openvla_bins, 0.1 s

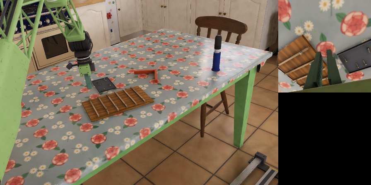R -247 -19 1246, 12 90 42, -12 -40 91, 12. Base. Camera 633, -7 -86 -50

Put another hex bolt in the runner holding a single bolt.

127 125 135 131 133 115 29 128 128 128
